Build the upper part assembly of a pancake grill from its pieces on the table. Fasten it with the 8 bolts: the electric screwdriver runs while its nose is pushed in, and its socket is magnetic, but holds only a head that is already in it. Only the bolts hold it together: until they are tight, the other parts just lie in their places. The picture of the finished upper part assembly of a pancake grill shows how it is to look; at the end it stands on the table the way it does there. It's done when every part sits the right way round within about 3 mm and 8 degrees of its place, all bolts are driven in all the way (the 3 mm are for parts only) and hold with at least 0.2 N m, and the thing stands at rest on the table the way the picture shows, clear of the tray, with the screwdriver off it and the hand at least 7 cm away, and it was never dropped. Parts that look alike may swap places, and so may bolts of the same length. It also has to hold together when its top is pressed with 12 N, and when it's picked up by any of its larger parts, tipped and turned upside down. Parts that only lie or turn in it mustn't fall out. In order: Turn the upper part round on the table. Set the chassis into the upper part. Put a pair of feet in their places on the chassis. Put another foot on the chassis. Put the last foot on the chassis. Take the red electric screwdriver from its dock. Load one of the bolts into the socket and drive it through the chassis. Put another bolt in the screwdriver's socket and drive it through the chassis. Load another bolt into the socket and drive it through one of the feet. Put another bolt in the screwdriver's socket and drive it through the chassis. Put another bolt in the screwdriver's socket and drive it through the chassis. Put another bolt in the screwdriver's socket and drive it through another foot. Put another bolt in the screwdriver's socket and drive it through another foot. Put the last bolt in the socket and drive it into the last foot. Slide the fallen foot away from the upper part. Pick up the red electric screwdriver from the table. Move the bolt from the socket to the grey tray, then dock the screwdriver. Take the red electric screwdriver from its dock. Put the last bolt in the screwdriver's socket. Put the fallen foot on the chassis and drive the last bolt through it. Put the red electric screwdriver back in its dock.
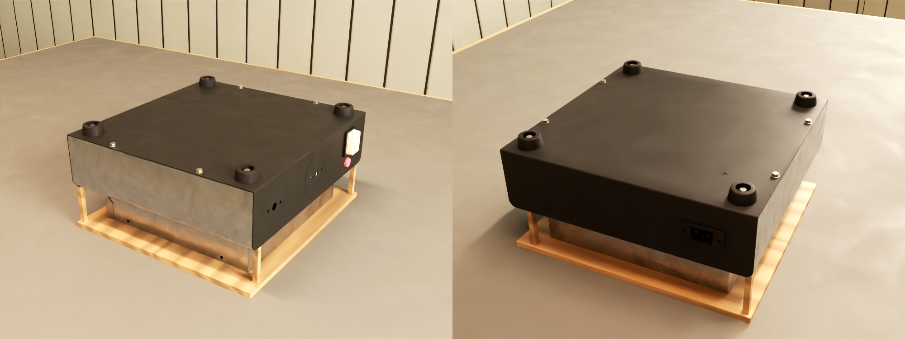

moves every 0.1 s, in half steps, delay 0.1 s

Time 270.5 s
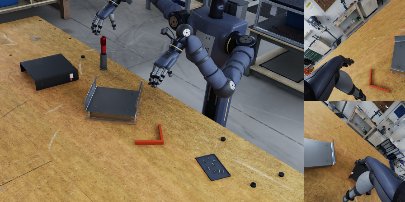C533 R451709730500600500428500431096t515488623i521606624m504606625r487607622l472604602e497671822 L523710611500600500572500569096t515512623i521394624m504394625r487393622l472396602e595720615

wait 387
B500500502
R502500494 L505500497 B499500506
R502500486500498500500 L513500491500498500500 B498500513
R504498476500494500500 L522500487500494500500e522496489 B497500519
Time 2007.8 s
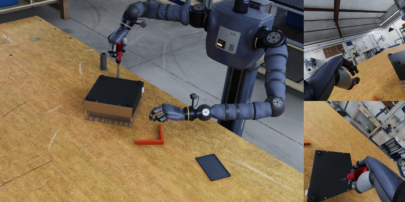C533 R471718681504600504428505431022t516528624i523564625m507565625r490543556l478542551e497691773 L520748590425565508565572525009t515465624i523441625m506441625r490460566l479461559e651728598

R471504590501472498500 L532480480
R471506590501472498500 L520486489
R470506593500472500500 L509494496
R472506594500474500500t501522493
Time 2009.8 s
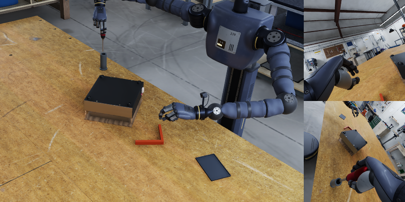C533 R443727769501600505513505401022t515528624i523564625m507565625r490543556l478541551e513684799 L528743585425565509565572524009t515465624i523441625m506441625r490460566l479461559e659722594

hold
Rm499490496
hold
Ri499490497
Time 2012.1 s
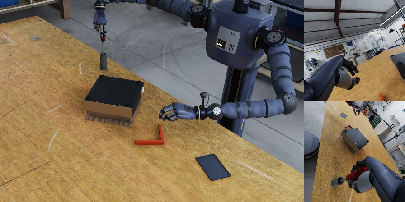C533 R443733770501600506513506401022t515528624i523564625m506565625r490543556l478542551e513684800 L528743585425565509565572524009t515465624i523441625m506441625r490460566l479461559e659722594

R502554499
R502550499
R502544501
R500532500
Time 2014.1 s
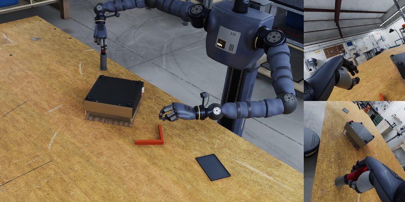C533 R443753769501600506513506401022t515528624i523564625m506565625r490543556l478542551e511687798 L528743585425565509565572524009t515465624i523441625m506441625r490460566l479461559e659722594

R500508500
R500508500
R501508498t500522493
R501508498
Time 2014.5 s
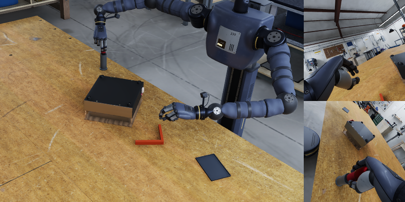C533 R443756770501600506513506401022t515528624i523564625m506565625r490543556l478542551e511687798 L528743586425565509565572524009t515465624i523441625m506441625r490460566l479461559e659722594

R498498499
R498498499
hold
hold
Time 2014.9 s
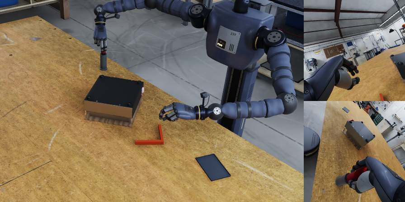C533 R443756770501600506513506401022t515528624i523564625m506565625r490543556l478542551e511687797 L528743585425565509565572524009t515465624i523441625m506441625r490460566l479461559e659722594

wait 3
R499500498t500512497i499495498m500495498
Rt501500500i500499500m500499500
Rt500499500i500502500m500502500
Rt500498500i500503500m500503500
Rt499497500i500504500m500504500
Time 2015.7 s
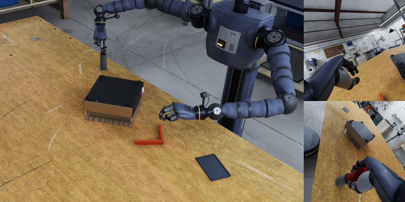C533 R443756769501600506513506401026t516525625i523565625m506566625r490543556l478541551e511687797 L528743585425565509565572524009t515465624i523441625m506441625r490460566l479461559e659722594

Rt499492499i500508500m500508500r500499502l500499501
Rt499483499i500516500m500515500r500500504l500499504
Rt500480500i500520501m500519501r500499503l500499503
Rt500487500r500498506l501499505
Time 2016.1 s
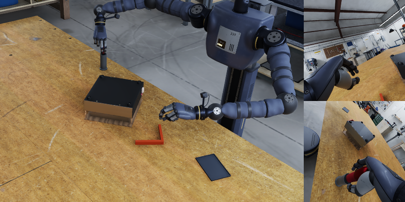C533 R443756769500600506513506401050t515513624i523578625m506578625r490542559l478540554e511687797 L528743585425565509565572525009t515465624i523441625m506441625r490460566l479461559e659722594

Rm500508500l501499504
Rr500500503l501499504
Rr500500502l500500502
Rr500500502
Rl500500501
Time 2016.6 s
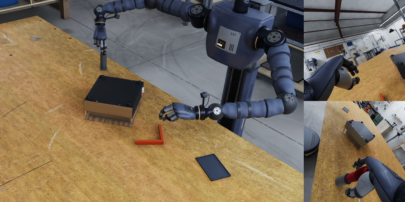C533 R443756769501600506513506401070t515504624i523589626m506589625r490541564l479539559e511687797 L528743585425565509565572524009t515465624i523441625m506441625r490460566l479461559e659722594

R502496501
R502488501r500500501
R500474500
R500460500
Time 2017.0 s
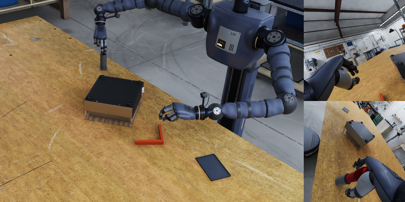C533 R443754770501600506513506401070t515504624i523589626m506589625r490541566l479539560e511687798 L528743585425565509565572524009t515465624i523441625m506441625r490460566l479461559e659722594

R500446500
R501434498
R499428498
R499428498
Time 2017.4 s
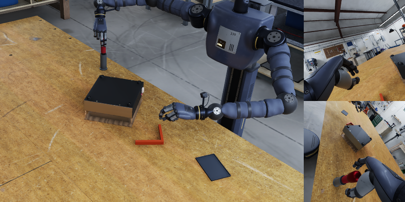C533 R443742769500600506513506401070t515504624i523589626m506589625r490541566l479539560e513685799 L528743585425565509565572524009t515465624i523441625m506441625r490460566l479461559e659722594

R501434498
R502442501
R500454500
R500466500
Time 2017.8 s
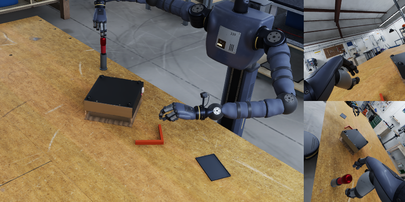C533 R443728769500600506513506401070t515504624i523589626m506589625r490541566l479539560e513684800 L528743585425565509565572524009t515465624i523441625m506441625r490460566l479461559e659722594

R500480500
hold
R500498500
hold
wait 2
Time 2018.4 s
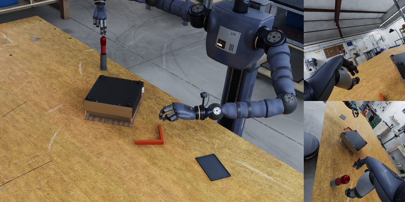C533 R443724769501600506513506401070t515504624i523589626m506589625r490541566l479539560e512684799 L528743585425565509565572524009t515465624i523441625m506441625r490460566l479461559e659722594

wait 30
Lt500503500i500497500m500497500
Lt500511500i500489500m500489500
Lt500519500i500481500m500481500
Lt500522500i500478500m500479500
Lm500485500
hold
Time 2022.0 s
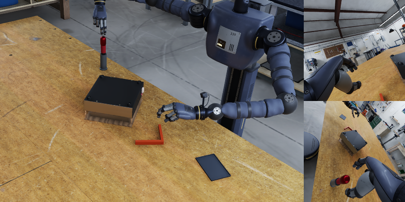C533 R443724769501600506513506401070t515504624i523589626m506589625r490541566l479539560e512684799 L528743585425565509565572524044t515482625i523423626m506423625r490460566l479461559e659722594

hold
hold
hold
hold
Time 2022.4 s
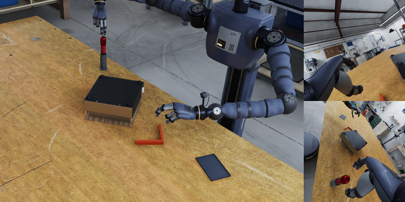C533 R443724769501600506513506401070t515504624i523589626m506589625r490541566l479539560e512684799 L528743585425565509565572524060t515491624i523416625m506416625r490460566l479461559e659722594

hold
hold
hold
hold
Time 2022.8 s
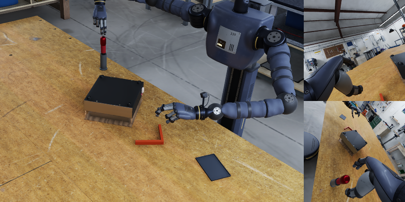C533 R443724769501600506513506401070t515504624i523589626m506589625r490541566l479539560e512684799 L528743585425565509565572524060t515491624i523416625m506416625r490460566l479461559e659722594

hold
hold
hold
hold
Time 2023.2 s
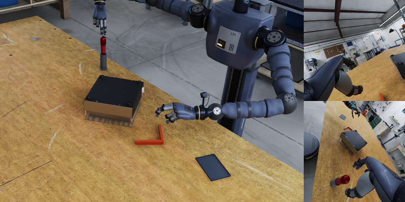C533 R443724769501600506513506401070t515504624i523589626m506589625r490541566l479539560e512684799 L528743585425565509565572524060t515491624i523416625m506416625r490460566l479461559e659722594

done
